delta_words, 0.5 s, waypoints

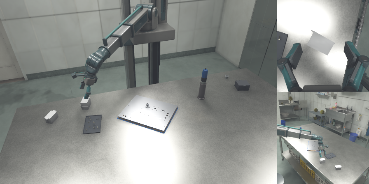R -365 723 1060, -44 90 -5, -43 -17 89, 86. Base. Camera 831, -2 57 82, 100 4 0

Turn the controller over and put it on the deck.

R right 19 down 22 tipnear 7 cw 20 tipleft 12
